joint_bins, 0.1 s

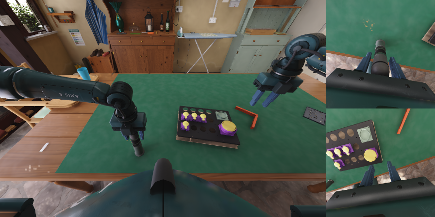R joints 93 69 -81 95 -88 101 36, 449 -396 241, -1 0 -100, -16 -99 0, 37. L joints 102 38 -109 124 -88 75 -96, 351 117 146, 0 0 -100, 0 -100 0, 51. Torso joints 365. Base. Head 0 44. Camera 111 0 536, 72 0 -70, 0 -100 0

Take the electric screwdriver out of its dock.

128 128 128 128 128 128 128 86 128 128 128 128 128 128 128 26 128 128 128 128 128 128
